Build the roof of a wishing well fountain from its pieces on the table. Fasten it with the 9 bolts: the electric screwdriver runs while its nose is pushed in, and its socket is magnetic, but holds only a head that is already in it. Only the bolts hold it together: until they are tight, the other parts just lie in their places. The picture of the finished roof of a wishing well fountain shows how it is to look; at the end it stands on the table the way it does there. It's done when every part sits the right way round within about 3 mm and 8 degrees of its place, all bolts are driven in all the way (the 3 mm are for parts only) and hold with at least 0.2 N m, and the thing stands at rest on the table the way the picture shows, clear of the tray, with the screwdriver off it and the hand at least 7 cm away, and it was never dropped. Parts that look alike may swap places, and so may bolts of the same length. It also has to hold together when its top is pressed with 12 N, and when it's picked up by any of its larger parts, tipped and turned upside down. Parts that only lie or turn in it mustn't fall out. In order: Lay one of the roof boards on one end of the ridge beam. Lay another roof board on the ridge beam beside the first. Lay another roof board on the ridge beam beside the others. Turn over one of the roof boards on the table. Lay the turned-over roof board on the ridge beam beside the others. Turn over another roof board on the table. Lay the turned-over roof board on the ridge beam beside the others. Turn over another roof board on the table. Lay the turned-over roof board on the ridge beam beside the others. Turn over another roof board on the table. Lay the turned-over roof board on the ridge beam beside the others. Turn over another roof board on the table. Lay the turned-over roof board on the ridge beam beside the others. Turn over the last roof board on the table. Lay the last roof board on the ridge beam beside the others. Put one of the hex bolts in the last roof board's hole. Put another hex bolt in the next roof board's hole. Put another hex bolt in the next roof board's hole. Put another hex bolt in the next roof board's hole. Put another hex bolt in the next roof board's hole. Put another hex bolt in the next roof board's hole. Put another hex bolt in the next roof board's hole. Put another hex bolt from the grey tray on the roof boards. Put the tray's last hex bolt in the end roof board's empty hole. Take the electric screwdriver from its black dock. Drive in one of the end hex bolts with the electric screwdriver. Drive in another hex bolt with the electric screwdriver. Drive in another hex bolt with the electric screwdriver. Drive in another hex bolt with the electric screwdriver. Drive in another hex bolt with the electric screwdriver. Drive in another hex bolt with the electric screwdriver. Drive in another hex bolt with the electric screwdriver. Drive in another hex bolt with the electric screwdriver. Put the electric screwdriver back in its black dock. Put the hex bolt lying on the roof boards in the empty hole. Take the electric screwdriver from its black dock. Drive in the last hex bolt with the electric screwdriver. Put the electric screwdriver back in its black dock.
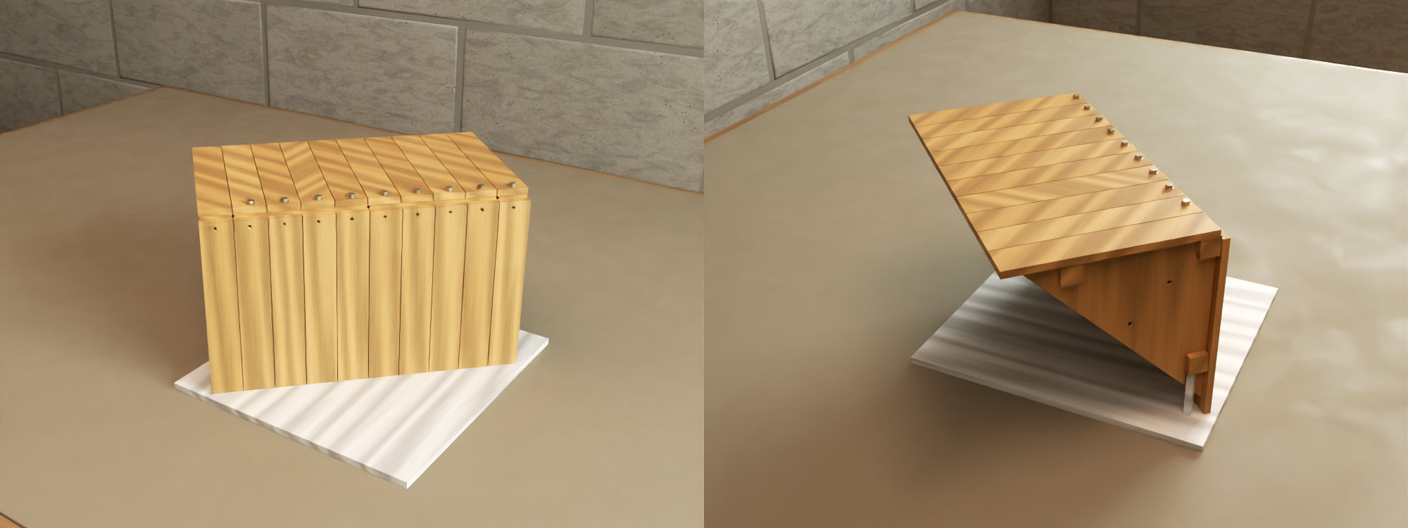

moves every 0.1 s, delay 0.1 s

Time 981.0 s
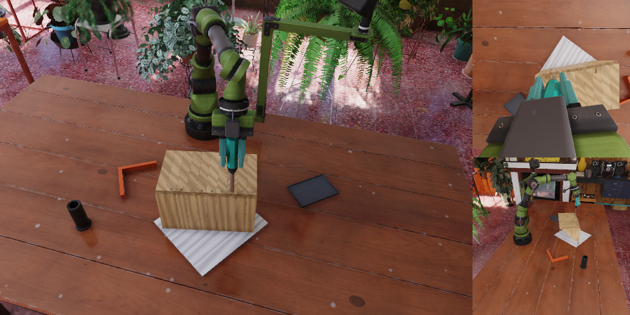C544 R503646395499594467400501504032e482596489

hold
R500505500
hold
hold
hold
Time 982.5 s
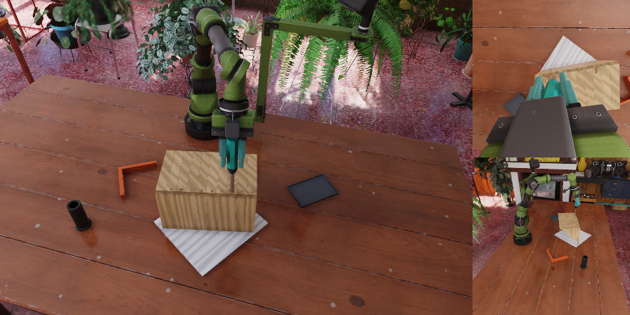C544 R503646395499594467400501504032e482596489

hold
R499505500
hold
hold
R500505499
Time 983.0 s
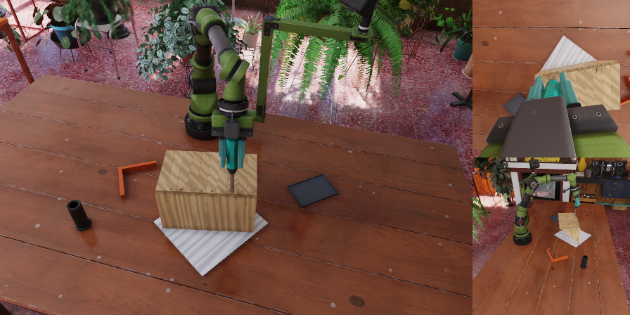C544 R503646395500594467400501504032e482596489

hold
hold
hold
R500505500
hold
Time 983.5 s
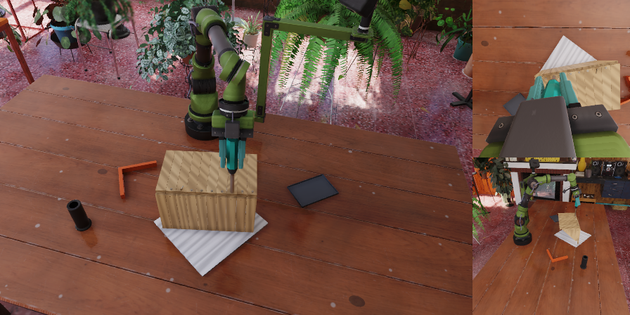C544 R503646395500594467400501504032e482596489

hold
R500505499
hold
hold
R500505500
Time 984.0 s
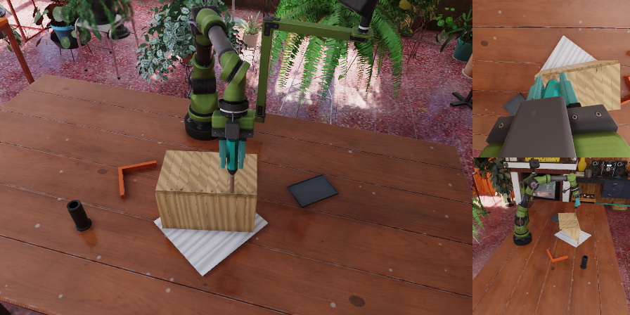C544 R503647395499594467400501504032e482596489

hold
R499505499
hold
hold
R500505500
hold
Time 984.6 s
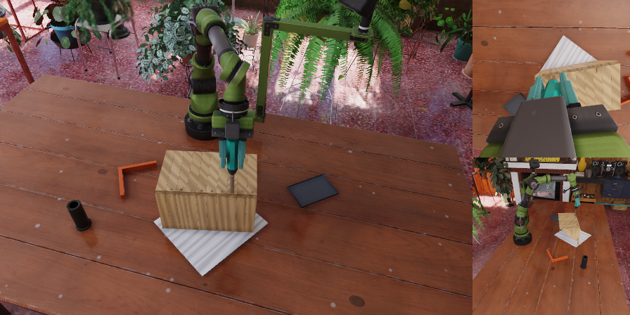C544 R503647395500594467400501504032e482596489

hold
R500503499
R500501500
R500499500
R500498500
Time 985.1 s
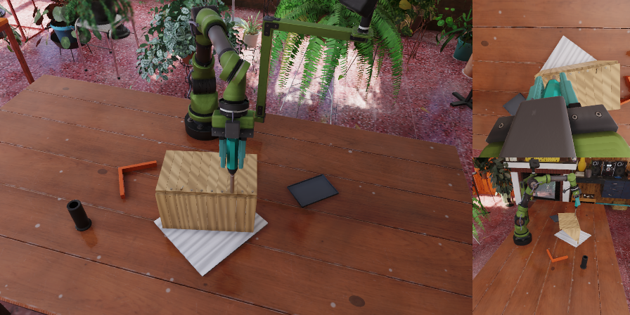C544 R503646395499594466400501504032e482596489

R500498500
R500496501
R500489501
R500480501
R505480498
